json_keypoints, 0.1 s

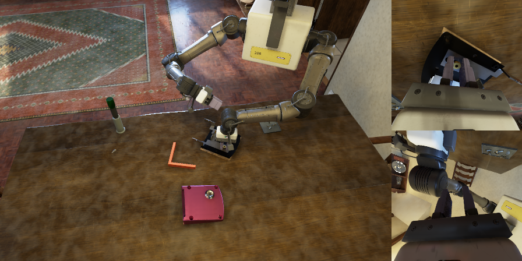R 499 -153 219, 0 91 -42, -86 -22 -47, 26. L 586 -81 44, 13 -1 -99, 25 -97 4, 16. Base. Camera 1345 79 1095, -59 -24 -77, -36 93 -1
{"right": {"points": [498.7, -262.5, 269.3, 518.2, -148.4, 230.3, 479.0, -158.3, 208.7]}, "left": {"points": [570.1, -80.2, 162.6, 590.8, -98.3, 44.4, 581.7, -63.6, 42.9]}, "base": [0.0, 0.0, 0.000]}

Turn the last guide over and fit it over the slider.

{"right": {"points": [498.7, -262.3, 269.2, 518.2, -148.2, 230.3, 478.9, -158.1, 208.7]}, "left": {"points": [569.1, -80.8, 160.5, 589.3, -93.4, 42.1, 582.4, -67.1, 41.2]}, "base": [-0.1, -0.1, 0.000]}
